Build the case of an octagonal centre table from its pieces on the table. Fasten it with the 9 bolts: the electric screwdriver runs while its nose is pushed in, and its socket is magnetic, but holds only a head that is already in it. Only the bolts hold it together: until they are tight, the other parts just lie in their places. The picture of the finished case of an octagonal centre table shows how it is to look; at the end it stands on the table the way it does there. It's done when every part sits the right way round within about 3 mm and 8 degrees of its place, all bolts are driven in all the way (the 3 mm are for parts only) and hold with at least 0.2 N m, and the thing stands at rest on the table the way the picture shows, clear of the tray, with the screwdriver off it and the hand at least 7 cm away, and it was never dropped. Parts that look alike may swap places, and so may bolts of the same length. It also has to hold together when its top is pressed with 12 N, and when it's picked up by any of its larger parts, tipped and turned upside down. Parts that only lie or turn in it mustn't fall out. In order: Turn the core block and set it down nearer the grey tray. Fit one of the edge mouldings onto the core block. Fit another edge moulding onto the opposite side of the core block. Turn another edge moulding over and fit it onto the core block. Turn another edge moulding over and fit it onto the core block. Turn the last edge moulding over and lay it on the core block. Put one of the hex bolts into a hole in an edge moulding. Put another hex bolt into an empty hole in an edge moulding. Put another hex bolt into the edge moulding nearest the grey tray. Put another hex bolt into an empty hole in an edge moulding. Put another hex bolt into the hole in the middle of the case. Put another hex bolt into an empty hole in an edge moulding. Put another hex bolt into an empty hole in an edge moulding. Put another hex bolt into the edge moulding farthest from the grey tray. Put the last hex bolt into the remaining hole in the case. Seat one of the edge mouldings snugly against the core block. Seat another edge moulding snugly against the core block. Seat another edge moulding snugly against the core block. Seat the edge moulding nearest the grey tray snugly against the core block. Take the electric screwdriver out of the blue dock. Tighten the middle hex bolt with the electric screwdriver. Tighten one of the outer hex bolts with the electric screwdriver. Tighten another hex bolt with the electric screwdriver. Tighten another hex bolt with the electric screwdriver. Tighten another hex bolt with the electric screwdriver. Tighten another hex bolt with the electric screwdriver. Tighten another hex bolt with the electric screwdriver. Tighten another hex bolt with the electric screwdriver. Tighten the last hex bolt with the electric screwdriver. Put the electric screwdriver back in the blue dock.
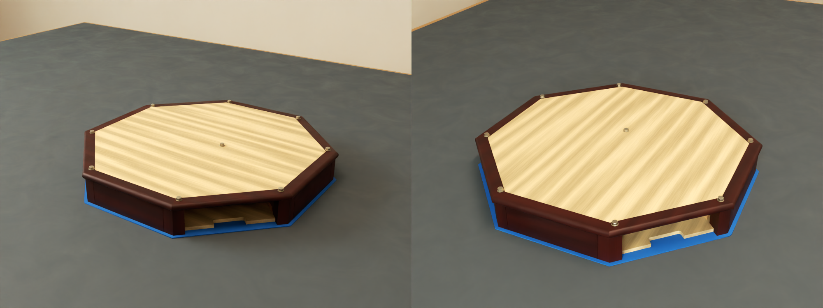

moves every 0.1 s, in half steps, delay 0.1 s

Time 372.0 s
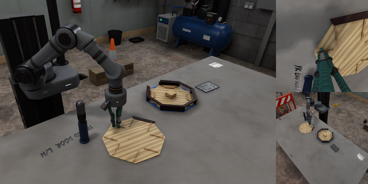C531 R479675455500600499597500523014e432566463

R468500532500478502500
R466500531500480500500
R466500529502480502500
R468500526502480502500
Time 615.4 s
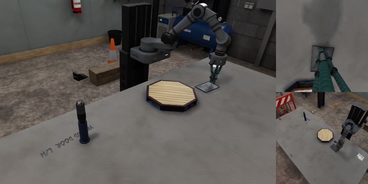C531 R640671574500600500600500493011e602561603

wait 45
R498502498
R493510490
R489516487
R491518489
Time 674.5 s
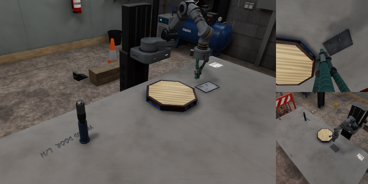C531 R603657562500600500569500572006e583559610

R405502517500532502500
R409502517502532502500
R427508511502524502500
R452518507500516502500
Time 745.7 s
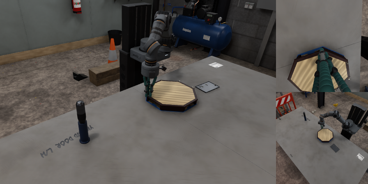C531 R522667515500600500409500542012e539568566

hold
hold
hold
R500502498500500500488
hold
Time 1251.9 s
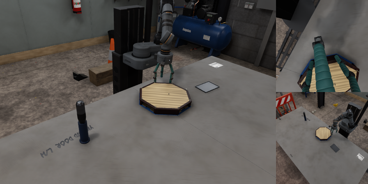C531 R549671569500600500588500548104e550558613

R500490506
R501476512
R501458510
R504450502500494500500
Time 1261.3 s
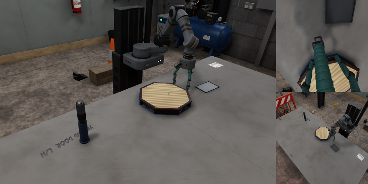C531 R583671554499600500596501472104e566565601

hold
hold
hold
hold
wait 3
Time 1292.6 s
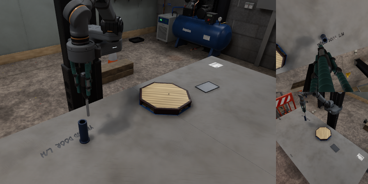C531 R453613436500600500459500409036e460526492

R577508567
R575508565
R577510565
R579510564
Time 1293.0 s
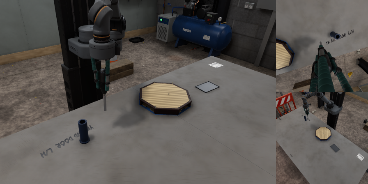C531 R470615450499600500459500409036e470523505

R579508562
R577508563
R577508563
R577508565
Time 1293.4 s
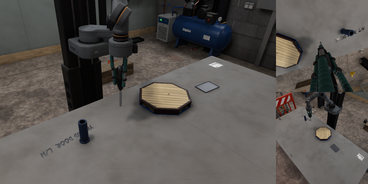C531 R487618464499600500459500409036e478520516

R579508564e534502550
R579508564
R577506563
R577506561
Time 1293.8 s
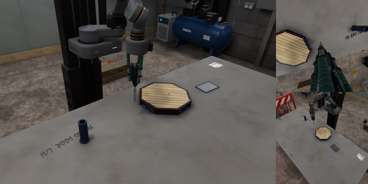C531 R504620478499600500459500409036e486520526

R577508561
R579508562500498498500
R579508564
R577508565
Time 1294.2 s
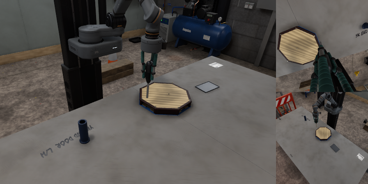C531 R521622491499600500460500409036e493520535

R577508563
R575508563
R575508565e537520535
R575508563
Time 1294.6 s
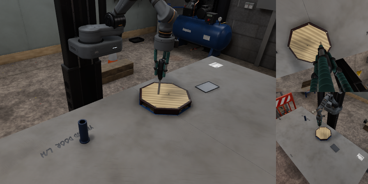C531 R538625505499600500460499409036e501522542

R573506563
R566506555
R547506539
R526506520
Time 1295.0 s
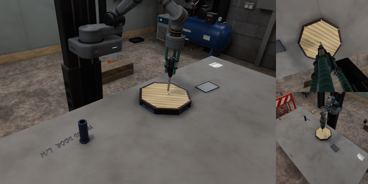C531 R553627518499600500460499408036e510527549

R511502507
hold
hold
hold
hold
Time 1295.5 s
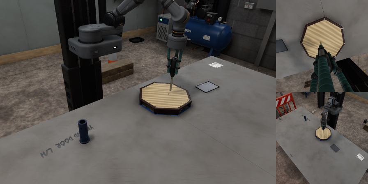C531 R556628520500600500460500408036e512528550

hold
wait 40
R498502502
R496512506502500502500
R494516506
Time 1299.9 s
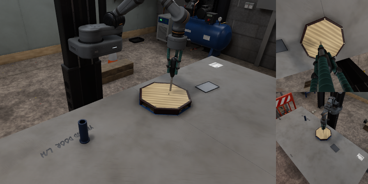C531 R555628520500600500460500408036e512528550

R496514504
R496510502
R498508502
R500504500
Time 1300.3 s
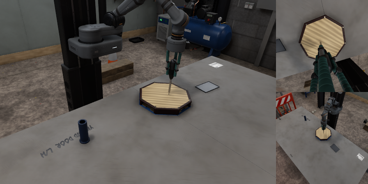C531 R554632521499600501460500408036e513529550

hold
R500498500
hold
hold
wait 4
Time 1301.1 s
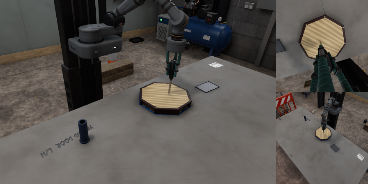C531 R555632521499600501460500408036e513530550

hold
hold
hold
hold
hold
hold
hold
hold
hold
hold
hold
hold
hold
hold
hold
hold
hold
hold
hold
hold
hold
R500498502
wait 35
R500500500
R500504500
R500508500e500514500
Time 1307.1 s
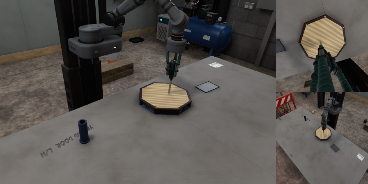C531 R555633521499600501460500408036e513530550

R498508500
R498506500
hold
R500506500
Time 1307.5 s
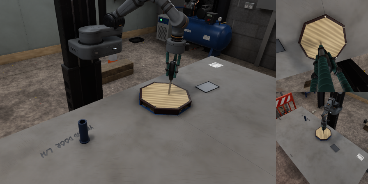C531 R555634521499600501460500408036e513532550

hold
hold
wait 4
R500506500
R500508500
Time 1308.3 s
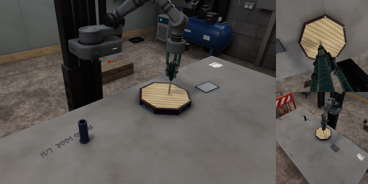C531 R555634521499600501460500408036e513532550

R500510500
hold
R500508502
hold
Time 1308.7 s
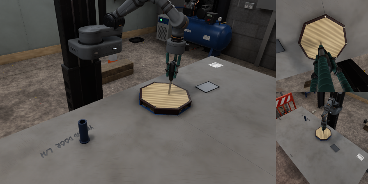C531 R555634521499600501460500408036e513532550

hold
R500508500
hold
hold
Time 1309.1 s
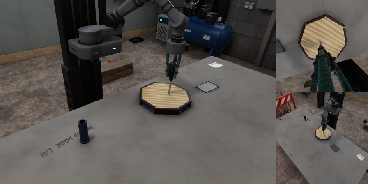C531 R555635521499600501460500408036e513532550

hold
R500508500
hold
R500508502
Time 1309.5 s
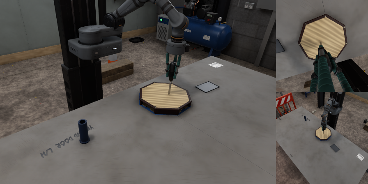C531 R555635521499600501460500408036e513532550

hold
R500508502502500500500
hold
R498508500
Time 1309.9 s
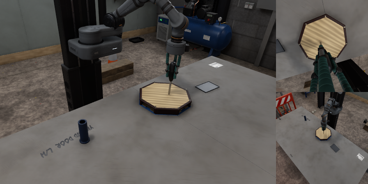C531 R555635521499600501460500408036e513532550

hold
R500508500
hold
hold
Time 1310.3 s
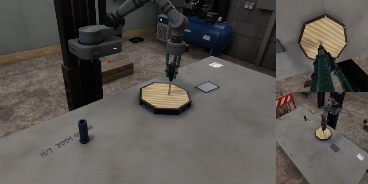C531 R555635521499600501460501408036e513532549

R500510502
hold
R500508504
hold
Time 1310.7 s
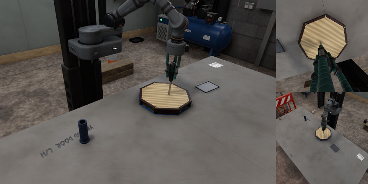C531 R555636521499600501460501408036e514533549

hold
R498508502
hold
R500508502
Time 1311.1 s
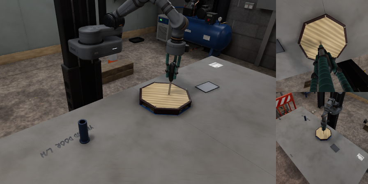C531 R555636521499600501460501408036e513533549

hold
R500510502
hold
hold
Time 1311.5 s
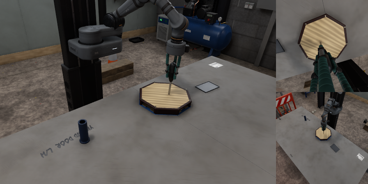C531 R555636521499600501460500408036e514533549

hold
hold
R500508502
hold
